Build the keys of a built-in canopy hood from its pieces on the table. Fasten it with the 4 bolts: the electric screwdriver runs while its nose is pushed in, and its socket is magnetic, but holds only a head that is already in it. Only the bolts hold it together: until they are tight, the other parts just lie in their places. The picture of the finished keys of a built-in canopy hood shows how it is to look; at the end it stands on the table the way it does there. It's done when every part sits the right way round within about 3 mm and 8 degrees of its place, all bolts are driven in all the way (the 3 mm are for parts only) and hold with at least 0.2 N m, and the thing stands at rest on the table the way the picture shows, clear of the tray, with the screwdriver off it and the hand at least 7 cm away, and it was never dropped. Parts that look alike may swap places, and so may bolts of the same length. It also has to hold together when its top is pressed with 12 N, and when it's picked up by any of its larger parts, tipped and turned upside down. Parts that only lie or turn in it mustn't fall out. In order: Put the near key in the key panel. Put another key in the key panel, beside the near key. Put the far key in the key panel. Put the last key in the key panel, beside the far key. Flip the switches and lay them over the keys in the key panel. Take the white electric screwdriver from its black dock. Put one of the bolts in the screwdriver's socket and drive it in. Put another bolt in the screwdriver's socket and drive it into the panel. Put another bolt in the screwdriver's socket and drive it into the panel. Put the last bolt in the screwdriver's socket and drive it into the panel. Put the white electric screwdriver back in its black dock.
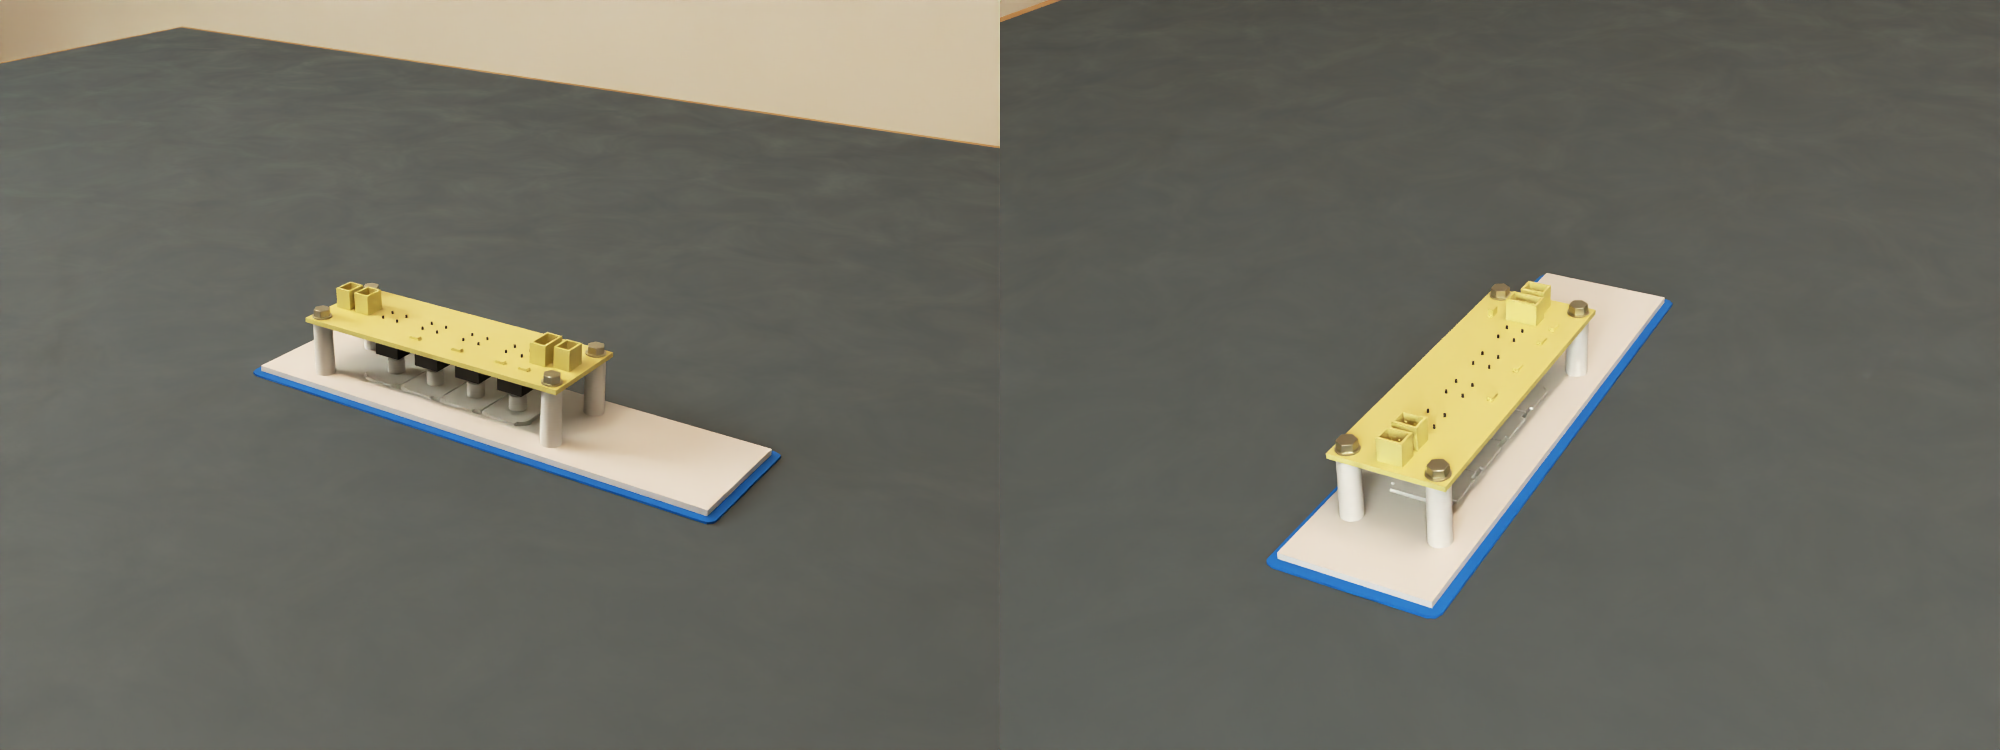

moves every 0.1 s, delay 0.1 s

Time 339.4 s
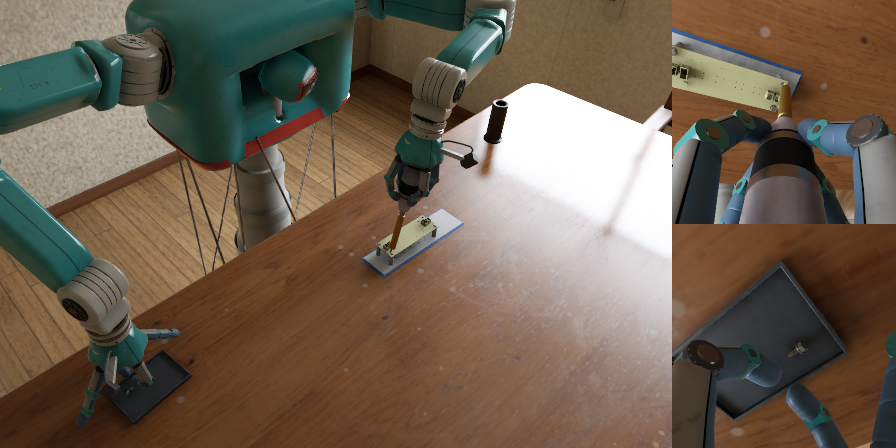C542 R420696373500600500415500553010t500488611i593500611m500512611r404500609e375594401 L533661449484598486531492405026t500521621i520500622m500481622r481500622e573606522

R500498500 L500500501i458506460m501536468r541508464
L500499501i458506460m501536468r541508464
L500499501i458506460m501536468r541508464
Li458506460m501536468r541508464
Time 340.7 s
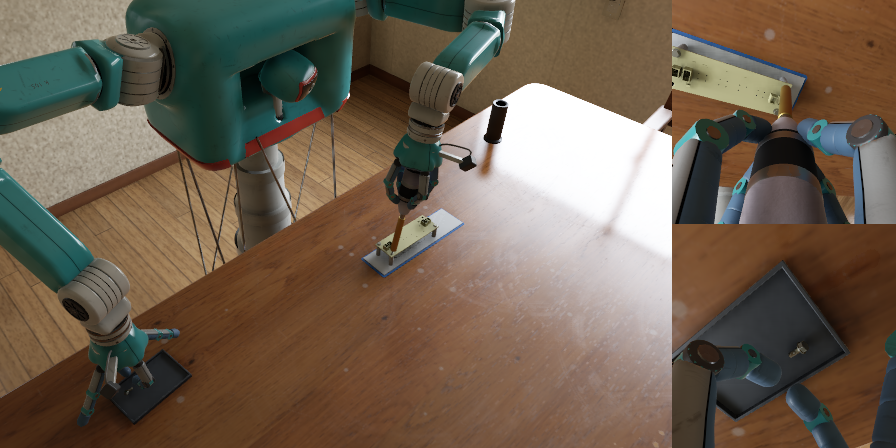C542 R420696373500600500415500553010t500488611i593500611m500512611r404500609e375594400 L533662448487598489532493405026t500521621i520500622m500481622r480500622e572606519

L490497491508500492500i458506460m501536468r541508464
L490497492507500492500i458506460m501536468r541508464
L493497494505500494500i458506460m501536468r541508464
L496498498i458506460m501536468r541508464
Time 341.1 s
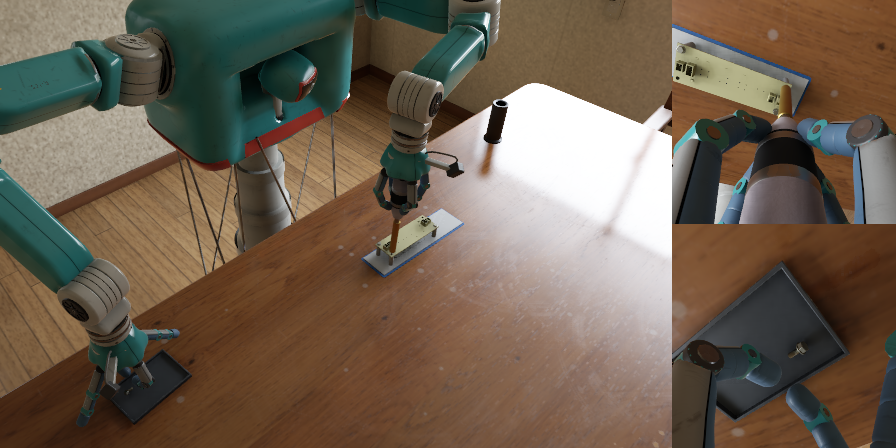C542 R420696372500600500415500553010t500488611i593500611m500512611r404500609e375594400 L529662444498600500531501405026t500521621i520500622m500481622r481500622e562603509

L499498500i458506460m501536468r541508464
Li458506460m501536468r541508464
Li458506460m501536468r541508464
Li458506460m501536468r541508464
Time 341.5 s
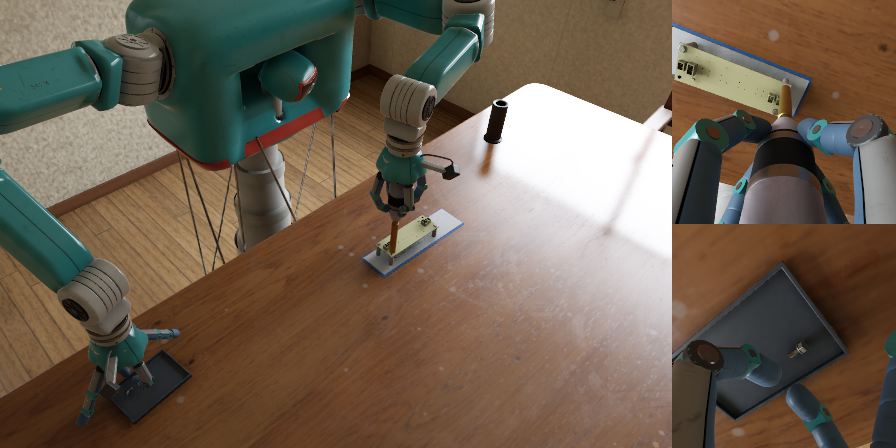C542 R420696372500600500415500553010t500488611i593500611m500512611r404500609e375594400 L528662444500600502531502405026t500521621i520500622m500481622r481500622e560603507

Li458506460m501536468r541508464
L499498501i458506460m501536468r541508464
L499499501i458506460m501536468r541508464
L500499501i458506460m501536468r541508464
L500499502i458506460m501536468r541508464
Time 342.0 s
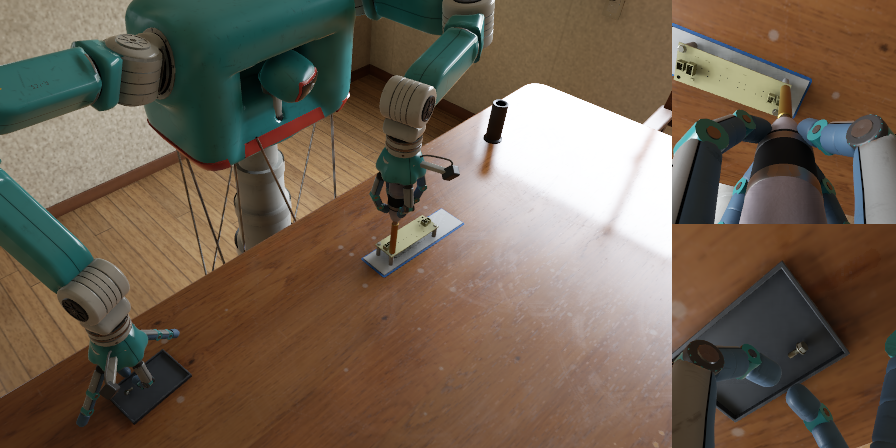C542 R420696372500600500415500553010t500488611i593500611m500512611r404500609e375594400 L528663444500600502531502405026t500521621i520500622m500481622r481500622e560603507

L500498502i458506460m501536468r541508464
L499497502i458506460m501536468r541508464
L498498501i458506460m501536468r541508464
L497498500i458506460m501536468r541508464
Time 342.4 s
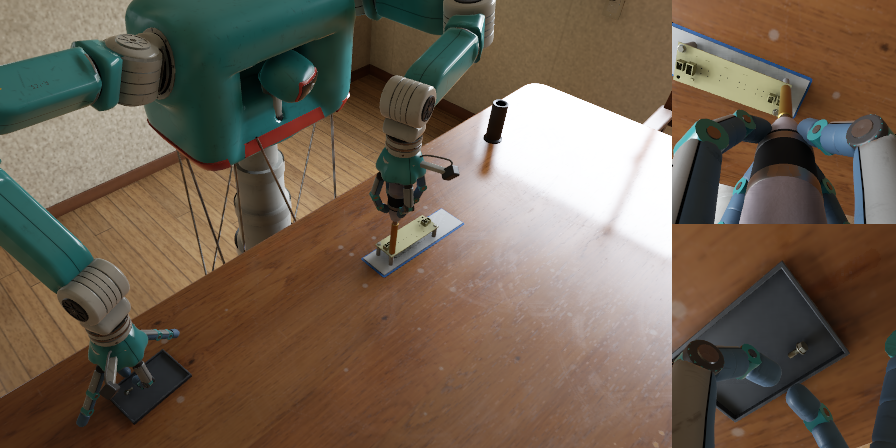C542 R420696372500600500415500553010t500488611i593500611m500512611r404500609e375594400 L528663444500600502531501405026t500521621i520500622m500481622r481500622e561603508

L497498499i458506460m501536468r541508464
L499498498i458506460m501536468r541508464
L501498498i458506460m501536468r541508464
L502498500i458506460m501536468r541508464
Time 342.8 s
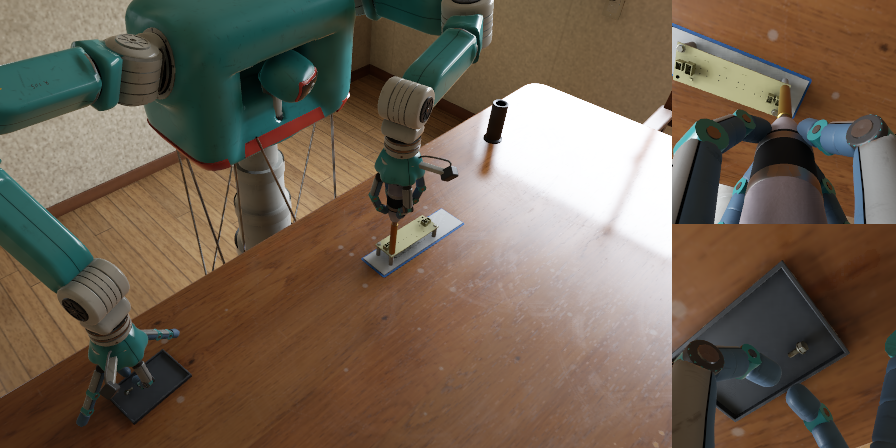C542 R420696373500600500415500553010t500488611i593500611m500512611r404500609e375594400 L528663443500600502531502405026t500521621i520500622m500481622r481500622e560603507

L502498501i458506460m501536468r541508464
L501498503i458506460m501536468r541508464
L500499503i458506460m501536468r541508464
L499499501i458506460m501536468r541508464
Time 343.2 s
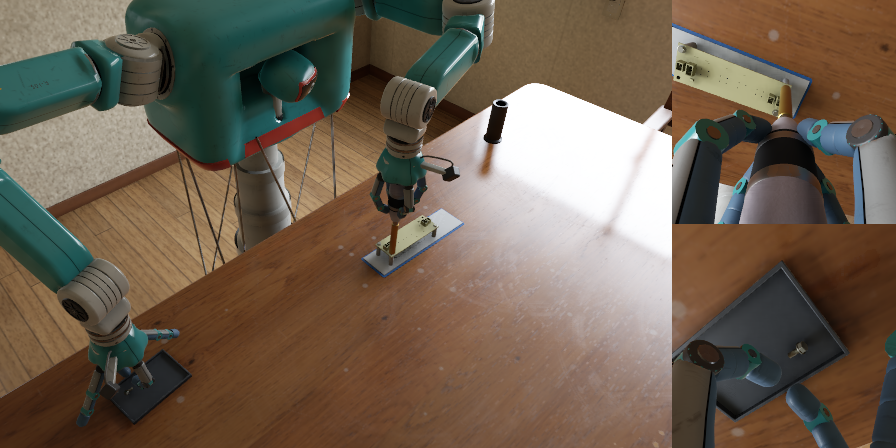C542 R420696372500600500415500553010t500488611i593500611m500512611r404500609e375594400 L528663444500600502531502405026t500521621i520500622m500481622r480500622e560603507

L499500500i458506460m501536468r541508464
L499501500i458506460m501536468r541508464
L499502500i458506460m501536468r541508464
Li458506460m501536468r541508464
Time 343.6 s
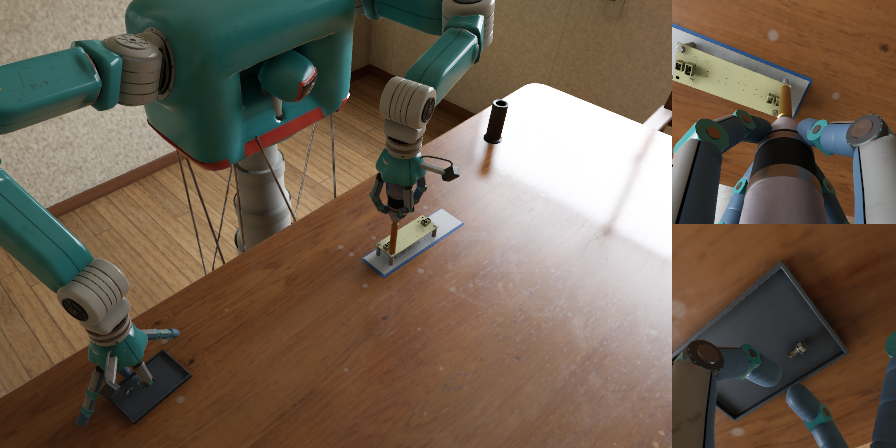C542 R420696373500600500415500553010t500488611i593500611m500512611r404500609e375594400 L528663444500600502531502405026t500521621i520500622m500481622r481500622e560603507

L499502500i458506460m501536469r541508464
Li458506460m501536469r541508464
Li458506460m501536469r541508464
Li458506460m501536469r541508464
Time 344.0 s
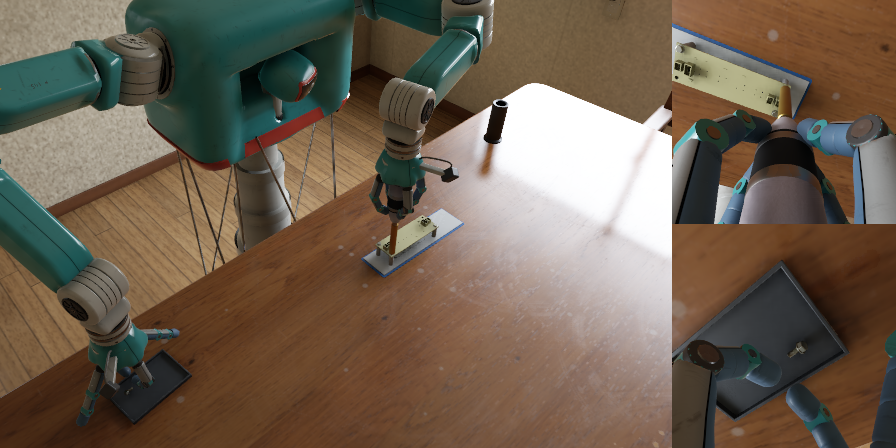C542 R420696373500600500415500553010t500488611i593500611m500512611r404500609e375594400 L528664444500600502531502405026t500521621i520500622m500481622r481500622e560604507

L500502501i458506460m501536469r541508464
Li458506460m501536469r541508464
Li458506460m501536469r541508464
L500502500i458506460m501536469r541508464
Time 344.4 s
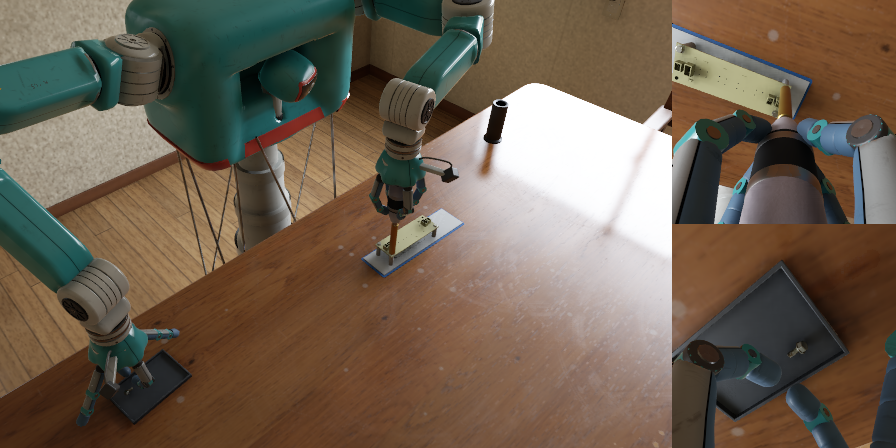C542 R420696373500600500415500553010t500488611i593500611m500512611r404500609e375594400 L528664444500600502531502405026t500521621i520500622m500481622r481500622e560604507

Li458506460m501536469r541508464
Li458506460m501536469r541508464
L499502500i458506460m501536469r541508464
Li458506460m501536469r541508464
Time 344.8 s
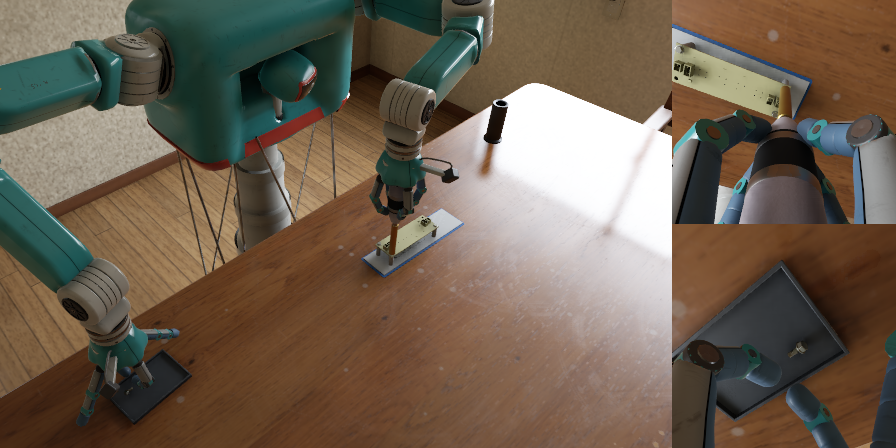C542 R420696373500600500415500553010t500488611i593500611m500512611r404500609e375594400 L528664444500600502531502405026t500521621i520500622m500481622r481500622e560604507

Li458506460m501536469r541508464
L500502500i458506460m501536469r541508464
Li458506460m501536469r541508464
L500503501i458506460m501536469r541508464
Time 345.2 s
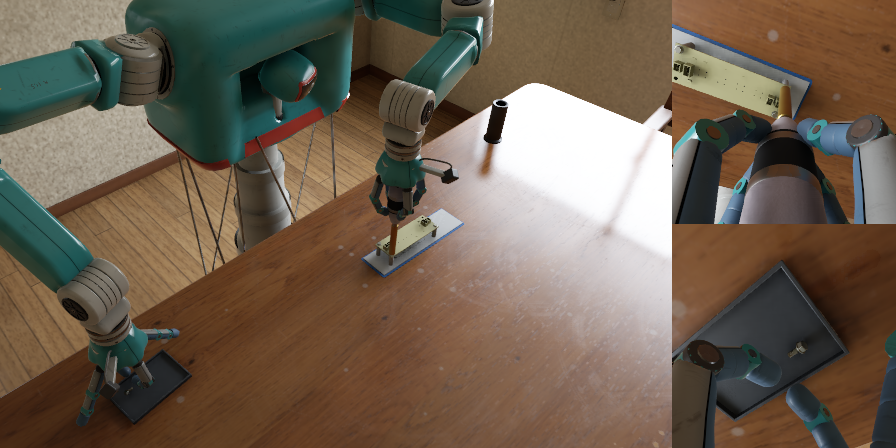C542 R420696373500600500415500553010t500488611i593500611m500512611r404500609e375594400 L528664444500600502531502405026t500521621i520500622m500481622r481500622e560604507

Li458506460m501536469r541508464
Li458506460m501536469r541508464
Li458506460m501536469r541508464
L499503500i458506460m501536469r541508464
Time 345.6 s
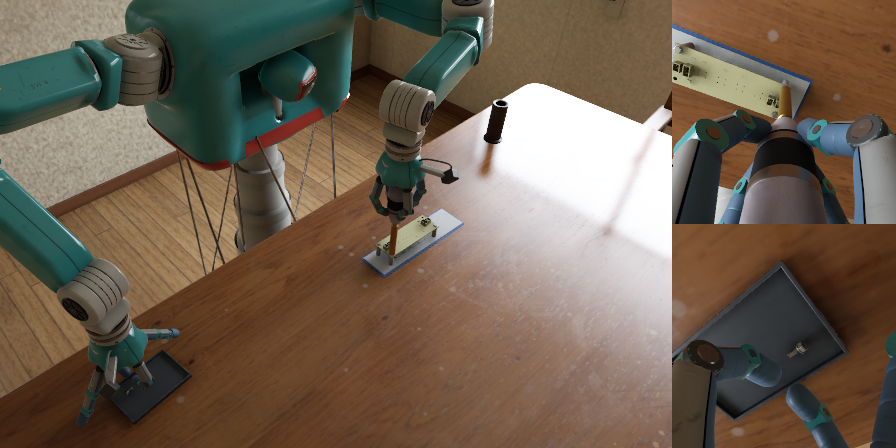C542 R420696373500600500415500553010t500488611i593500611m500512611r404500609e375594400 L528665444500600502531502405026t500521621i520500622m500481622r481500622e560604507

Li458506460m501536469r541508464
Li458506460m501536469r541508464
Li458506460m501536469r541508464
Li458506460m501536469r541508464
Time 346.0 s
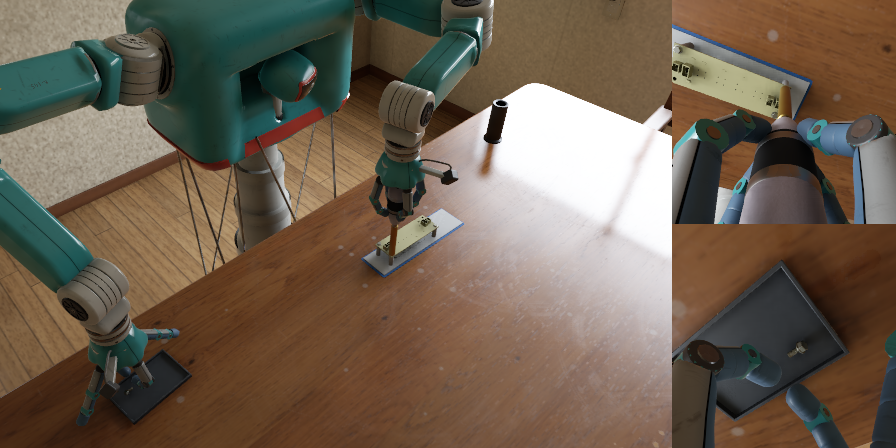C542 R420696373500600500415500553010t500488611i593500611m500512611r404500609e375594400 L528665444500600502531502405026t500521621i520500622m500481622r481500622e560604507

Li458506460m501536469r541508464
Li458506460m501536469r541508464
Li458506460m501536469r541508464
Li458506460m501536469r541508464
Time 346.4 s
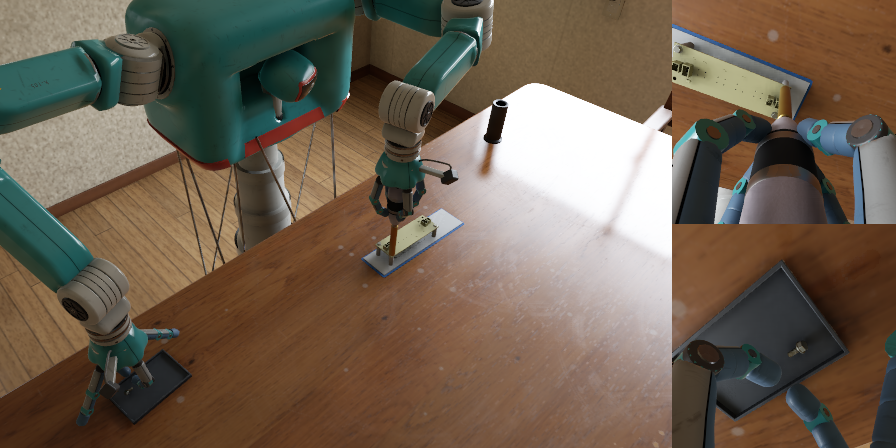C542 R420696373500600500415500553010t500488611i593500611m500512611r404500609e375594400 L528665444500600502532502405026t500521621i520500622m500481622r481500622e560604507

Li458506460m501536469r541508464
Li458506460m501536469r541508464
Li458506460m501536469r541508464
L500501501i458506460m501536469r541508464
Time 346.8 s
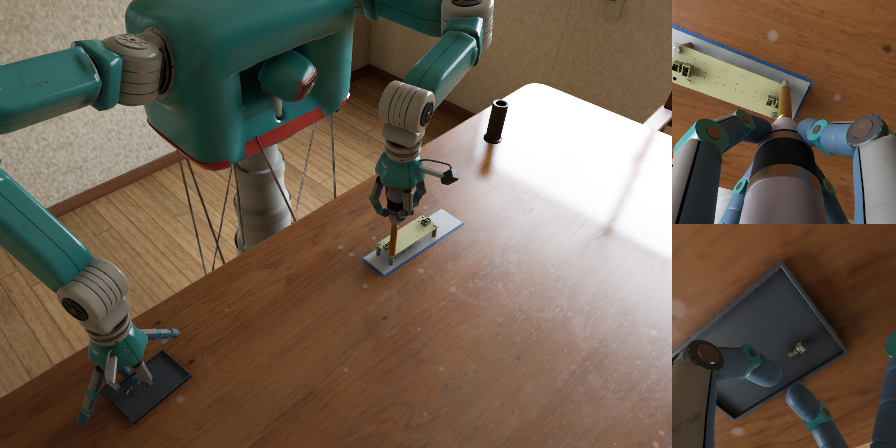C542 R420696373500600500415500553010t500488611i593500611m500512611r404500609e375594400 L528665444500600502531502405026t500521621i520500622m500481622r481500622e560604507

L502498502498500502500i458506460m501536469r541508464
L504497505496500504500i458506460m501536469r541508464
L508499509493500507500i458506460m501536469r541508464
L511501512490500510500i458506460m501536469r541508464
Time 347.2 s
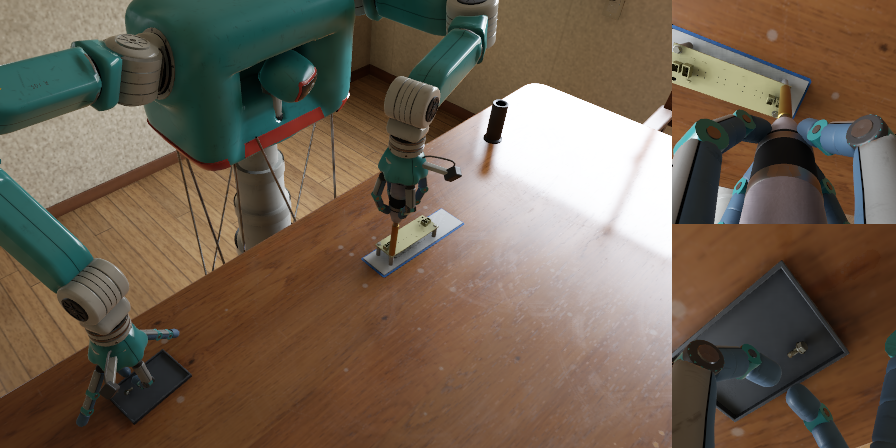C542 R420696373500600500415500553010t500488611i593500611m500512611r404500609e375594400 L529664445496600498531499405026t500521621i520500622m500481622r481500622e563604509

L513502513488500512500i458506460m501536469r541508464
L513503514488500512500i458506460m501536469r541508464
L513504513488500512500i458506460m501536469r541508464
L513505513488500512500i458506460m501536469r541508464
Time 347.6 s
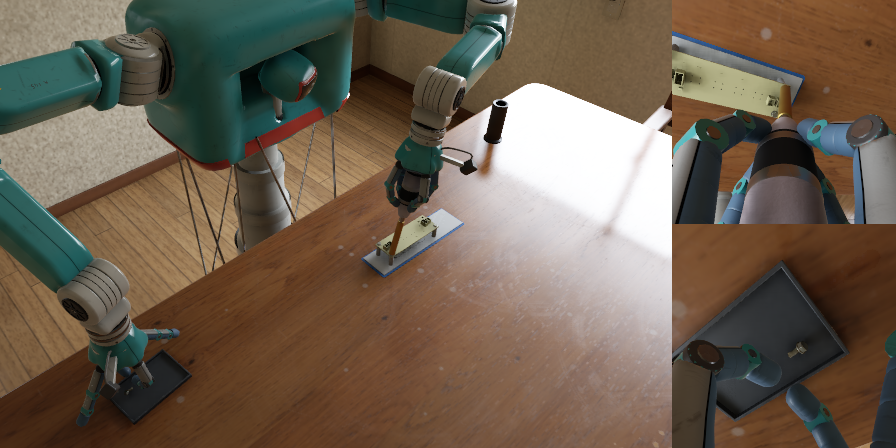C542 R420696373500600500415500553010t500488611i593500611m500512611r404500609e375594400 L534665450481596482533489406026t500521621i520500622m500481622r481500622e574609523

L513506513488500512500i458506460m501536469r541508464
L512506512488500512500i458506460m501536469r541508464
L509505510490500510500i458506460m501536469r541508464
L507503508493500507500i458506460m501536469r541508464
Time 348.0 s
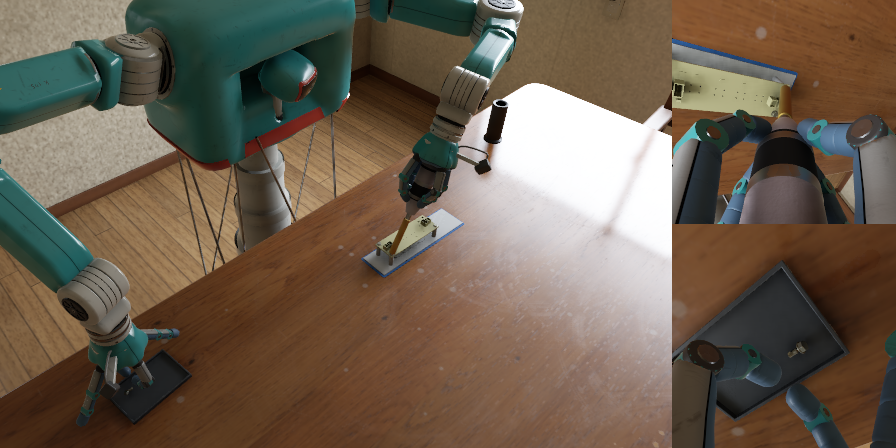C542 R420696373500600500415500553010t500488611i593500611m500512611r404500609e375594400 L539668455465587466535479409026t500521621i520500622m500481622r480500622e582617539

L505498506495500504500i458506460m501536469r541508464
L505492506497500502500i458506460m501536469r541508464
L504487506i458506460m501536469r541508464
L505486505i458506460m501536469r541508464
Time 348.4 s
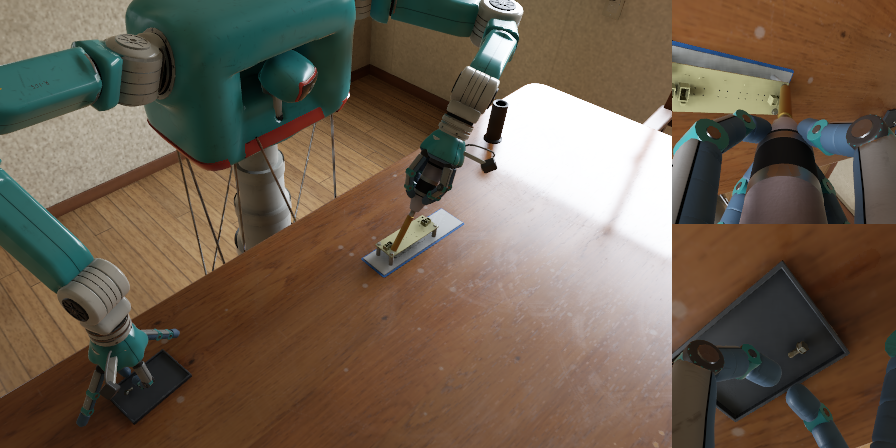C542 R420696373500600500415500553010t500488611i593500611m500512611r404500609e375594400 L541667457460583461536475410026t500521621i520500622m500481622r481500622e584621547

L504486505i458506460m501536469r541508464
L504488505i458506460m501536469r541508464
Li458506460m501536469r541508464
Li458506460m501536469r541508464
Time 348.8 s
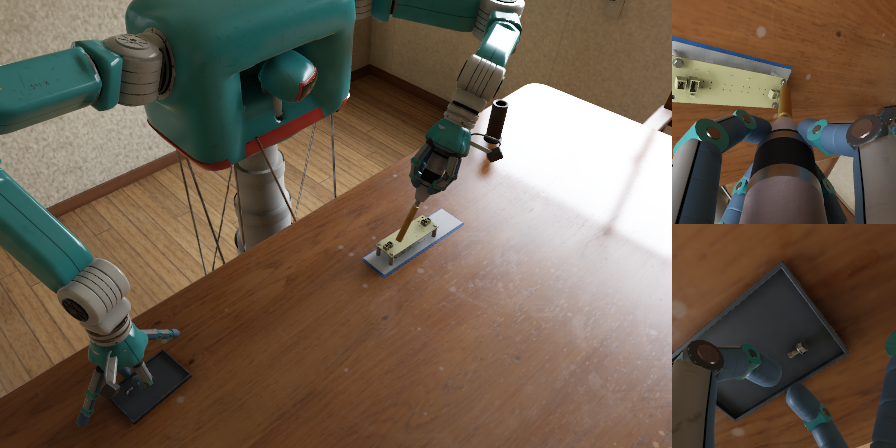C542 R420696373500600500415500553010t500488611i593500611m500512611r404500609e375594400 L543663459460583460536475410026t500521621i520500622m500481622r481500622e585618550

Li458506460m501536469r541508464
Li458506460m501536469r541508464
Li458506460m501536469r541508464
Li458506460m501536469r541508464
Li458506460m501536469r541508464
Li458506460m501536469r541508464
Li458506460m501536469r541508464
Li458506460m501536469r541508464
Li458506460m501536469r541508464
Li458506460m501536469r541508464
Li458506460m501536469r541508464
Li458506460m501536469r541508464
Li458506460m501536469r541508464
Li458506460m501536469r541508464
Li458506460m501536469r541508464
Li458506460m501536469r541508464
Li458506460m501536469r541508464
Li458506460m501536469r541508464
Li458506460m501536469r541508464
Li458506460m501536469r541508464
Li458506460m501536469r541508464
Li458506460m501536469r541508464
Li458506460m501536469r541508464
Li458506460m501536469r541508464
Li458506460m501536469r541508464
Li458506460m501536469r541508464
Li458506460m501536469r541508464
Li458506460m501536469r541508464
Li458506460m501536469r541508464
Li458506460m502536469r541508464
Li458506460m502536469r541508464
Li458506460m502536469r541508464
Li458506460m502536469r541508464
Li458506460m502536469r541508464
Li458506460m502536469r541508464
Li458506460m502536469r541508464
Li458506460m502536469r541508464
Li458506460m502536469r541508464
Li458506460m502536469r541508464
Li458506460m502536469r541508464
Li458506460m502536469r541508464
Li458506460m502536469r541508464
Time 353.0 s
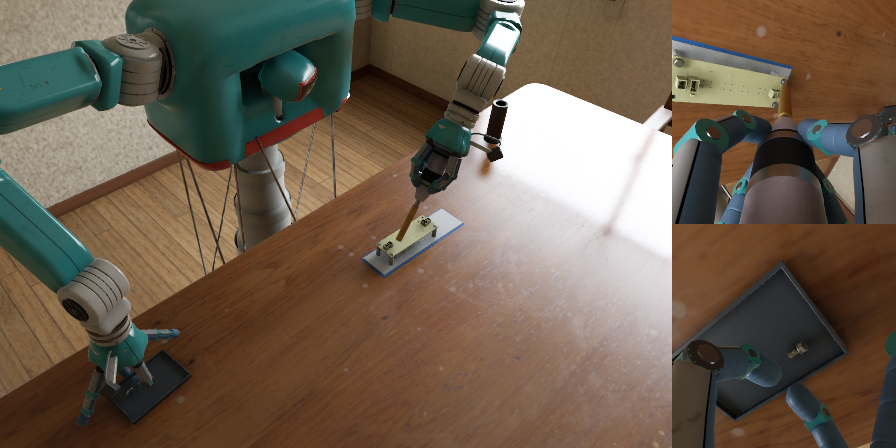C542 R420696372500600500415500553010t500488611i593500611m500512611r404500609e375594400 L543663459460583461536475410026t500521621i520500622m500481622r481500622e585618549

Li458506460m502536469r541508464
Li458506460m502536469r541508464
Li458506460m502536469r541508464
Li458506460m502536469r541508464
Li458506460m502536469r541508464
Li458506460m502536469r541508464
Li458506460m502536469r541508464
Li458506460m502536469r541508464
R499499500 Li458506460m502536469r541508464
R499501499500499500500 Li458506460m502536469r541508464
R498504498 Li458506460m502536469r541508464
R496506496500498500500 Li458506460m502536469r541508464
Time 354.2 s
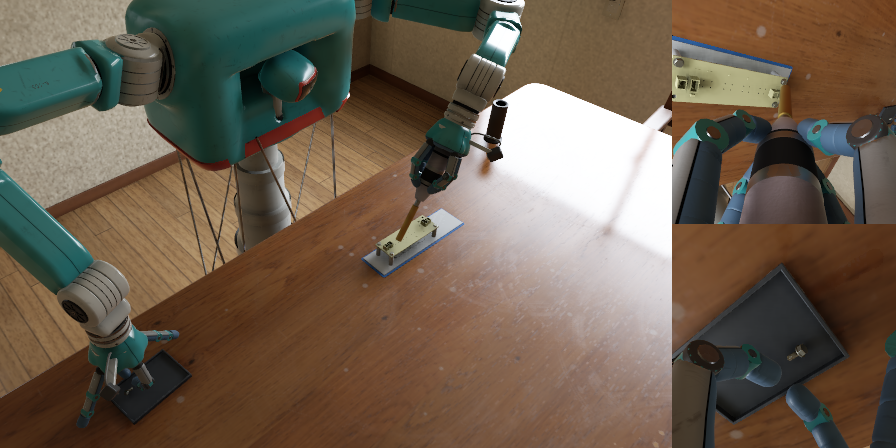C542 R420697372500600500415500553010t500488611i593500611m500512611r404500609e375594400 L543663459460583461536475410026t500521621i520500622m500481622r481500622e585618549

R496507496 Li458506460m502536469r541508464
R497507496500498500500 Li458506460m502536469r541508464
R498506497 Li458506460m502536469r541508464
R499504499 Li458506460m502536469r541508464
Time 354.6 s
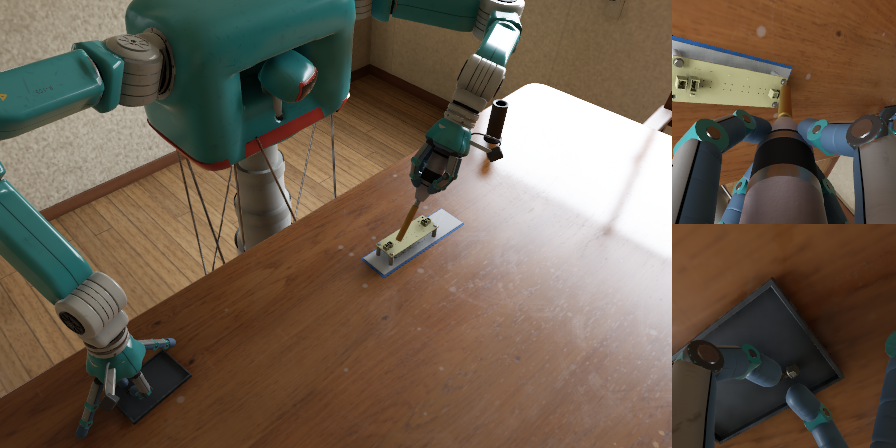C542 R419701370500600500414499550010t500488611i593500611m500512611r404500609e377595399 L543663459460583461536475410026t500521621i520500622m500481622r481500622e585618549

R499502500 Li458506460m502536469r541508464
R499501500 Li458506460m502536469r541508464
Li458506460m502536469r541508464
Li458506460m502536469r541508464
R499500501t500505500m500496501 Li458506460m502536470r541508464
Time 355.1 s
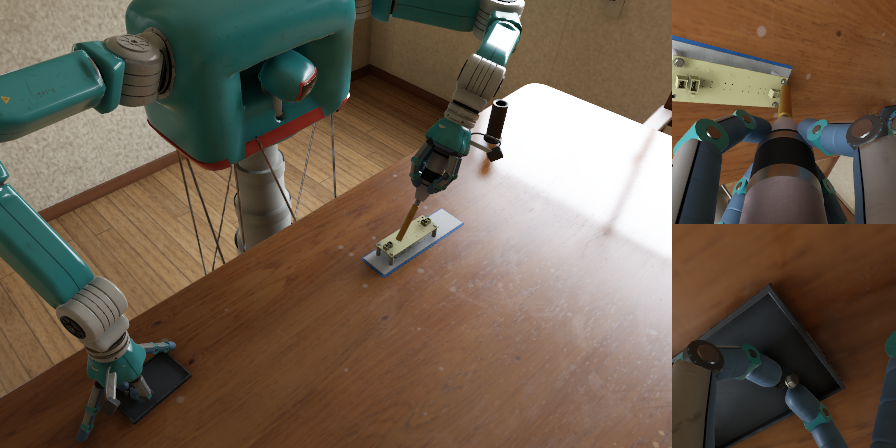C542 R419702370500600500413499550010t500488611i593500611m500511610r404500609e378596398 L543663459460583461536475410026t500521621i520500622m500481622r481500622e585618549

Li458506460m502536470r541508464
Rt500505500 Li458506460m502536469r541508464
Rt500505500m500496500 Li458506460m502536469r541508464
Rt500504500m500496500 Li458506460m502536470r541508464
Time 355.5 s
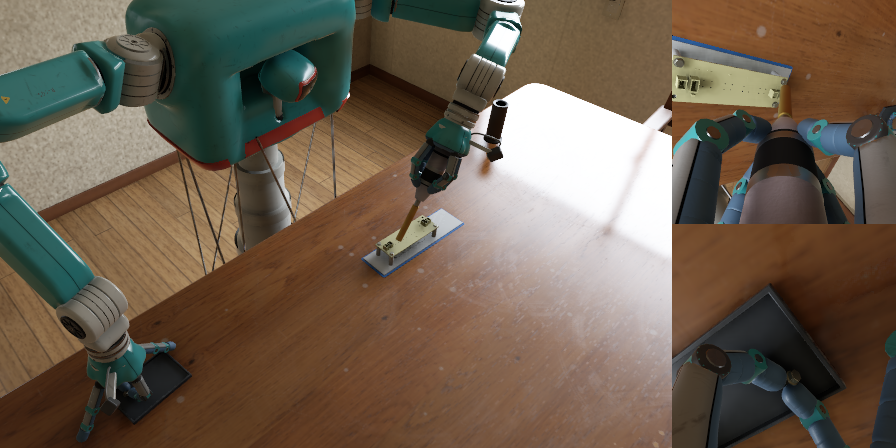C542 R419702370500600500414499550002t500493611i593500611m500508611r404500609e378596398 L543663459460583461536475410026t500521621i520500622m500481622r481500622e585618549

Rt500500499m500499499 Li458506460m502536470r541508464
Rt500501498i501500499m500496497r501500501 Li458506460m502536470r541508464
Rt500502497i498500501m500495495r504500504 Li458506460m502536470r541508464
Rt500503498i496500503m500495497r506500505 Li458506460m502536470r541508464
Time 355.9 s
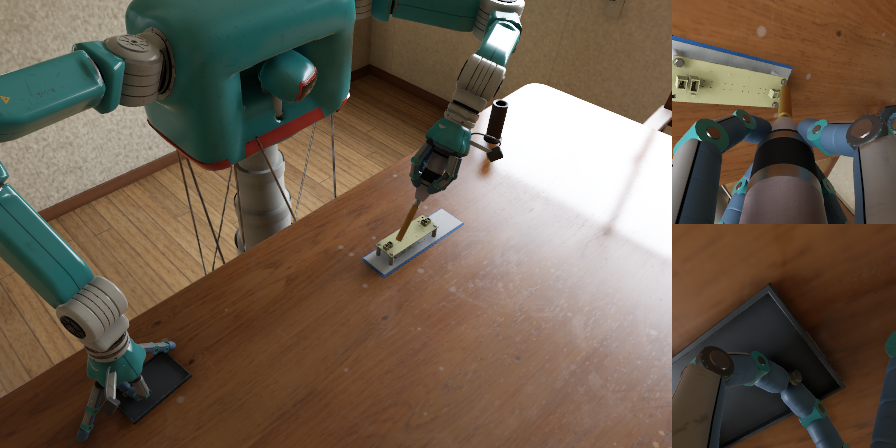C542 R419702370500600500414499550000t500494611i593500611m500507611r404500609e378596398 L543663459460583461536475410026t500521621i520500622m500481622r481500622e585618549

Ri496500503r506500505 Li458506460m502536470r541508464
Rr505500504 Li458506460m502536470r541508464
R499498500i499500501r505500504 Li458506460m502536470r541508464
R499497500500500499500 Li458506460m502536470r541508464
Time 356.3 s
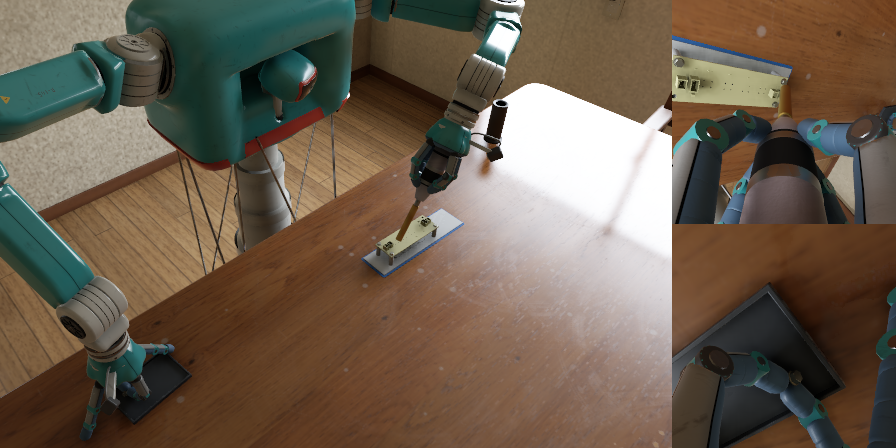C542 R419702370499600500414499550000t500494611i588500615m500507610r408500612e378596398 L543663459460583461536475410026t500521621i520500622m500481622r481500622e585618549

R499494501 Li458506460m502536470r541508464
R499492501 Li458506460m502536470r541508464
R500488500t500503498i499500500 Li458506460m502536470r541508464
R500487500 Li458506460m502536470r541508464
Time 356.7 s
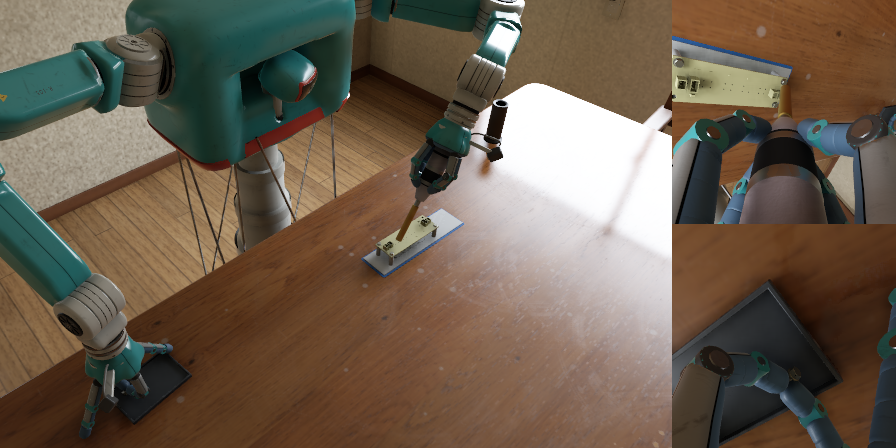C542 R419701370500600500414500550000t500494611i587500616m500507611r411500615e376596399 L543663459460583461536475410026t500521621i520500622m500481622r481500622e585618549

Li458506460m502536470r541508464
R499496501i496500502 Li458506460m502536470r541508464
R500498501i494500503 Li458506460m502536470r541508464
Li458506460m502536470r541508464
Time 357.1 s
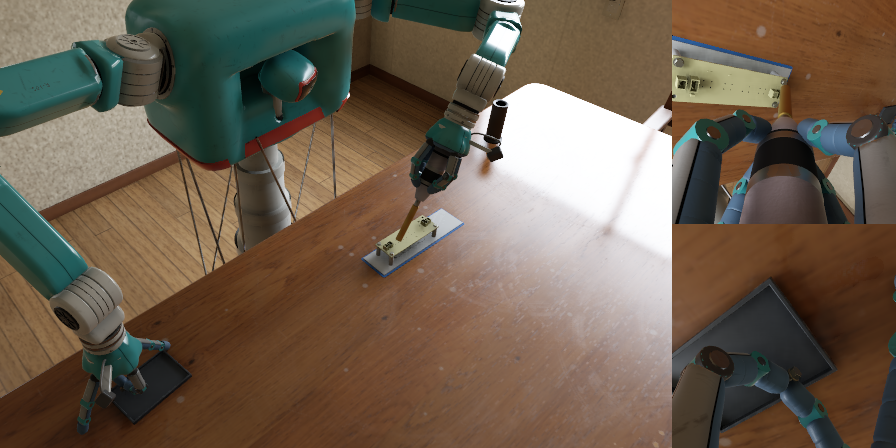C542 R419698370500600500414500550000t500494611i585500617m500507611r413500616e375594400 L543663459460583461536475410026t500521621i520500622m500481622r481500622e585618549

Ri496500502 Li458506460m502536470r541508464
Li458506460m502536470r541508464
Li458506460m502536470r541508464
Ri499500501 Li458506460m502536470r541508464
Li458506460m502536470r541508464
Li458506460m502536470r541508464
Li458506460m502536470r541508464
Li458506460m502536470r541508464
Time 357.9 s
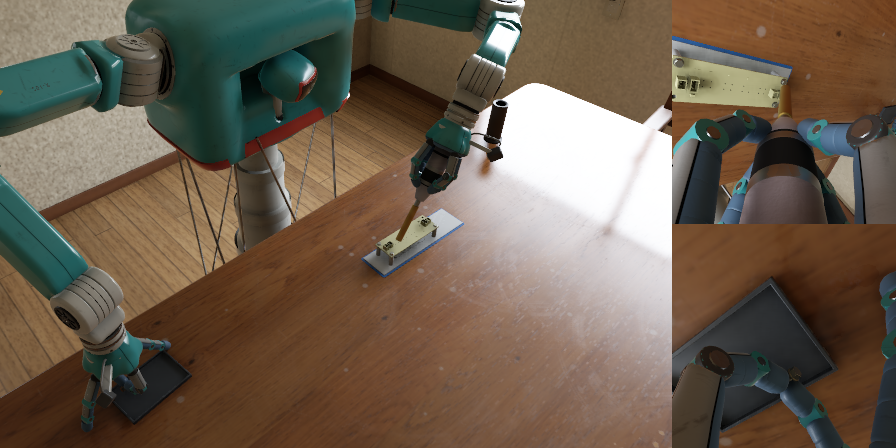C542 R419698370500600500414500550000t500494611i579500620m500507611r413500616e375594400 L543663459460583461536475410026t500521621i520500622m500481622r481500622e585618549

Li458506460m502536470r541508464
Li458506460m502536470r541508464
Li458506460m502536470r541508464
R500496501 L499496500i458506460m502536470r541508464
R500491501 L498494499499500501500i458506460m502536470r541508464
R501485501500502500500 L497492498i458506460m502536470r541508464
R505479503501507499500 L496490496499500501500i458506460m502536470r541508464
R511476506503513497500 L494486493498500501500i458506460m502536470r541508464
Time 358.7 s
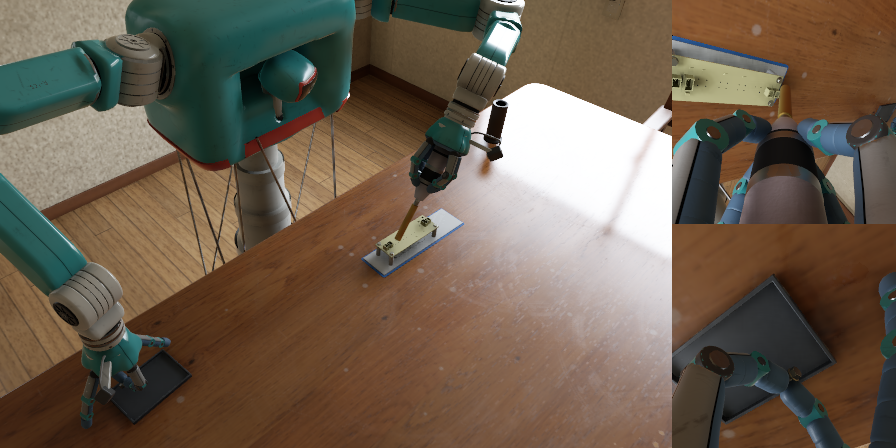C542 R419695370500600500414500551000t500494611i579500620m500507611r413500616e374594401 L543662458459582460537475411026t500521621i520500622m500481622r481500622e585618549

R517477509506520496500 L491483492498500502500i458506460m502536470r541508464
R521480511508527496500 L491481492497500502500i458506460m502536470r541508464
R525484512510533496500 L491481491497500502500i458506460m502536470r541508464
R528488513512537496500e509496496 L490481491497500502500i458506460m502536470r541508464
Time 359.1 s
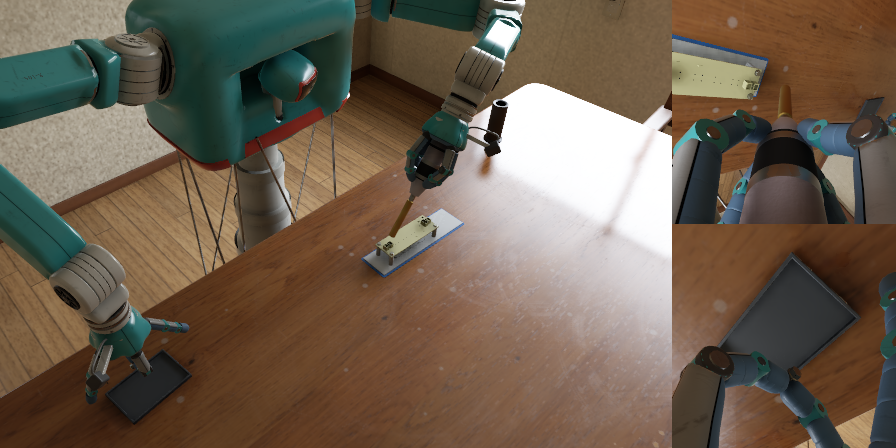C542 R426686374506600507432499573000t500494611i579500620m500507611r413500616e372592402 L539656455457580457537473411026t500521621i520500622m500481622r481500622e585617546

R528490514513538497500 L490481491497500502500i458506460m502536470r541508464e498492492
R527490513514537498500 L491481491497500502500i458506460m502536470r541508464
R526490513515537499500 L491480491497500502500i458506460m502536470r541508464
R526491514517537500500 L490482492498500503500i458506460m502536470r541508464
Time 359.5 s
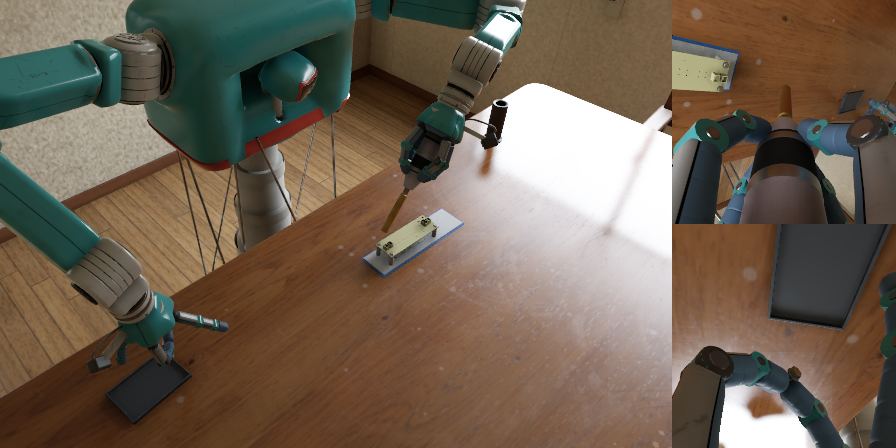C542 R439682380518596520480484597000t500494611i579500620m500507611r413500616e377590400 L536649450455576454538470413026t500521621i520500622m500481622r481500622e584614543

R527490514518536501500 L490483492498500502500i458506460m502536470r541508464
R528490513519535502500 L491485492498499501500i458506460m502536470r541508464
R528490513520534503500 L491487492498499501500i458506460m502536470r541508464
R527490514521534505500 L492490493i458506460m502536470r541508464
